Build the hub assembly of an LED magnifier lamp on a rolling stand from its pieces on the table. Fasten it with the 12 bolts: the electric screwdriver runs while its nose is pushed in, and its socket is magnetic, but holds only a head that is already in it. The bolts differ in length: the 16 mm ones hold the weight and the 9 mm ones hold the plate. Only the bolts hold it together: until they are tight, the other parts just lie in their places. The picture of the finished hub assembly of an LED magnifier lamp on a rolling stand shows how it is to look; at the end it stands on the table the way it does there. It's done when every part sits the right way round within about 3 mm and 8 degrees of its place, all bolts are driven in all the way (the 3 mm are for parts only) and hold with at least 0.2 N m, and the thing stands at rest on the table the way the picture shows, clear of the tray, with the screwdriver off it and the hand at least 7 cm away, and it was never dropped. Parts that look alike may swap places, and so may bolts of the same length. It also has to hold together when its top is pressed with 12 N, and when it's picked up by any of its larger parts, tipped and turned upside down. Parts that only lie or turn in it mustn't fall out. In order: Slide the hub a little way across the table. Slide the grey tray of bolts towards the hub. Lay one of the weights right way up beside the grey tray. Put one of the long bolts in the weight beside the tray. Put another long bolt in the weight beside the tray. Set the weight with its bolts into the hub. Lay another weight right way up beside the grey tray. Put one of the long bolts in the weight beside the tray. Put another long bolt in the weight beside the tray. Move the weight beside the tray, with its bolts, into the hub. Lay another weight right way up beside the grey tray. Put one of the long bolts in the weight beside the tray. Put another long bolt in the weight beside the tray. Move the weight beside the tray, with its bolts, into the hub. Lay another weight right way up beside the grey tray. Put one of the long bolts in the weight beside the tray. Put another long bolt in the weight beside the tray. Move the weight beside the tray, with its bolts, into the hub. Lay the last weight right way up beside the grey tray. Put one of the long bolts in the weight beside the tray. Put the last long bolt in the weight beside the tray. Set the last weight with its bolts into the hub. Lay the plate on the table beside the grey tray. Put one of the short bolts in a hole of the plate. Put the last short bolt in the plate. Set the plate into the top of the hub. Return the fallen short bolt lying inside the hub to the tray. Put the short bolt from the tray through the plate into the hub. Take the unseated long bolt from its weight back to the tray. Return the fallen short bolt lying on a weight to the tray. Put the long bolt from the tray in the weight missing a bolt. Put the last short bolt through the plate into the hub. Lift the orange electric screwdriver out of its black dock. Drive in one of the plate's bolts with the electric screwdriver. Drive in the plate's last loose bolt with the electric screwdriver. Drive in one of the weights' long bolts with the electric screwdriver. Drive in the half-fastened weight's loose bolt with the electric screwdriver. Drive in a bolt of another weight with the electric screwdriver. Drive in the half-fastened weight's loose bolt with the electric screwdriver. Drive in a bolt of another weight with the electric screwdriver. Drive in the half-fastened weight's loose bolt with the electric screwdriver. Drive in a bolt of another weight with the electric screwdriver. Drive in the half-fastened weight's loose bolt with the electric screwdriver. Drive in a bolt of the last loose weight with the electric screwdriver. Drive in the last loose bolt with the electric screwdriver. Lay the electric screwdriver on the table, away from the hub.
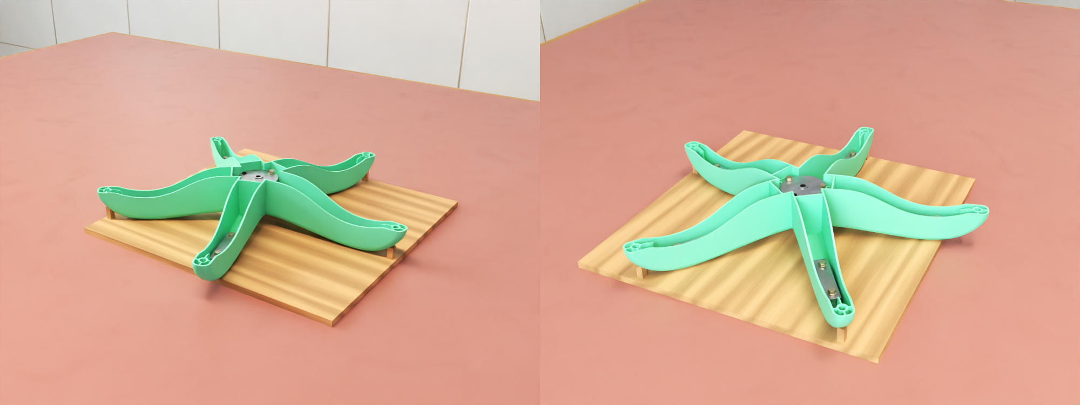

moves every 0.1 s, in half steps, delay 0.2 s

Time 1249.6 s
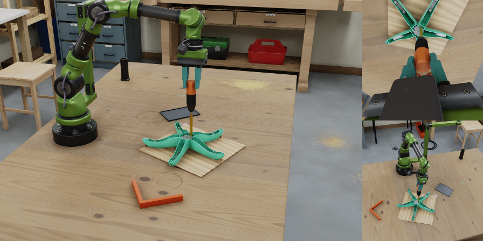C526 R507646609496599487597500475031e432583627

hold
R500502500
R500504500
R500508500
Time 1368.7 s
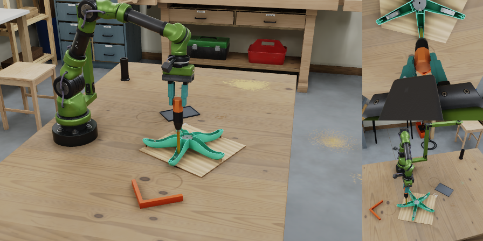C526 R495653588497599488597500475031e426581623

hold
R500510500
hold
hold
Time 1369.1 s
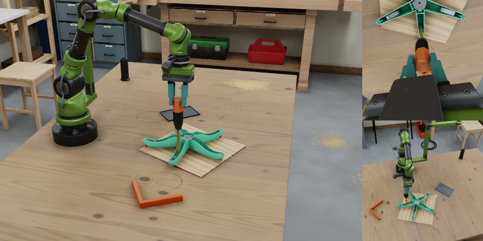C526 R495653588497599488597500475031e426581623

hold
hold
hold
hold
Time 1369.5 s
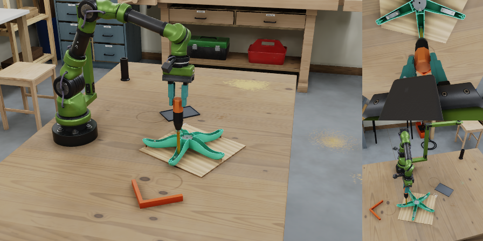C526 R495653588497599488597500475031e426581623

R500510500
hold
hold
hold
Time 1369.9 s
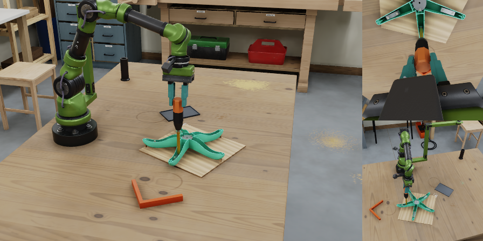C526 R496653588497599488597500475031e426581623

hold
R498510499
hold
hold
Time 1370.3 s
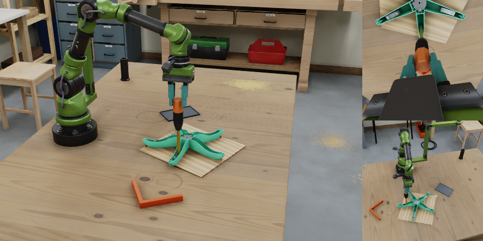C526 R495654588497599488597500475031e426581623

R499510502
hold
hold
hold
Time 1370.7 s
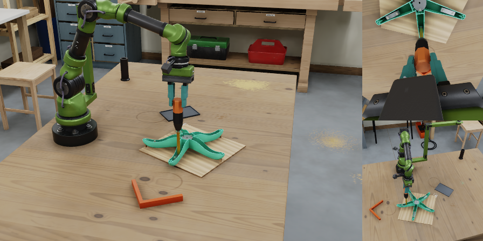C526 R495654588497599488597499475031e426581623

R500510500
hold
hold
hold
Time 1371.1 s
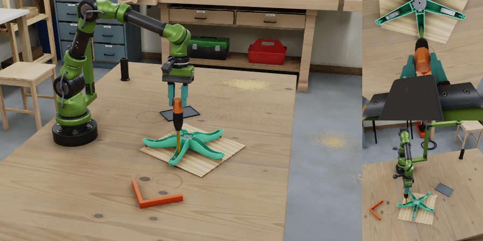C526 R495654588497599488597500475031e426581623

hold
hold
R500510500
hold
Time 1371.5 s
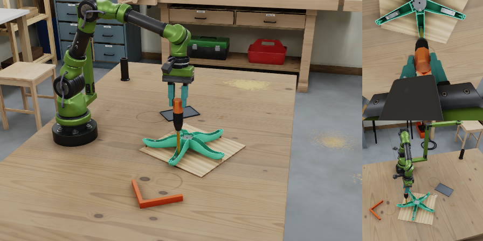C526 R495654588497599488597500475031e426581623

hold
hold
hold
R499510502
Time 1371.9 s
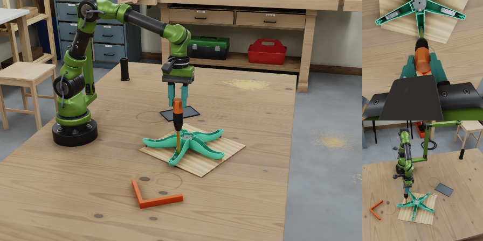C526 R495654588497599488597500475031e426581623

hold
R500510500
hold
hold
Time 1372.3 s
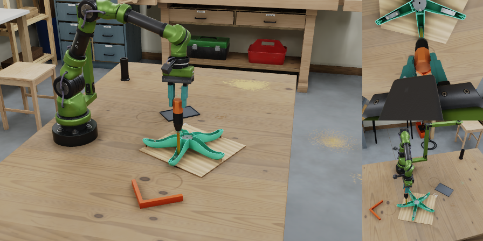C526 R495654588497599488597500475031e426581623

R499512502
hold
hold
hold
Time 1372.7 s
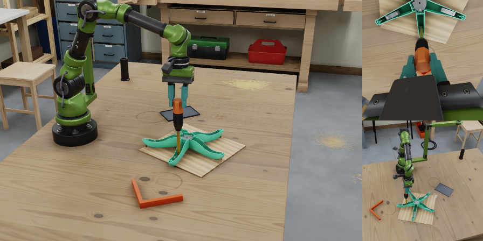C526 R495654588497599488597500476031e426581623

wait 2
Re499502487
hold
R498504499
R498498499
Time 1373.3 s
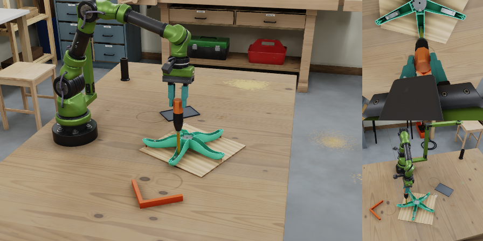C526 R495654588497599488597500475031e426581622

R498496499
R499498502
R498500513493500500500
R499500526483500501500
